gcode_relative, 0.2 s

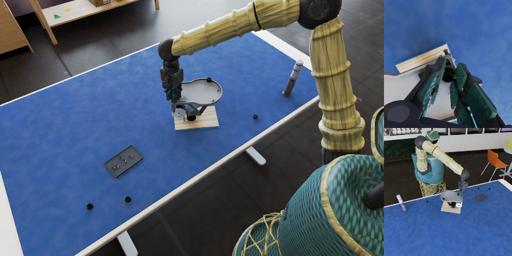R 765 -275 211, -1 0 -100, 98 -18 -1, 19. Base. Camera 395 410 981, 23 -57 -79, -92 -38 0

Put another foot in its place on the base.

G91 G1 X-0.1 Y0.1 Z-0.5 A0.2 B-0.4 C0.0 S33.6
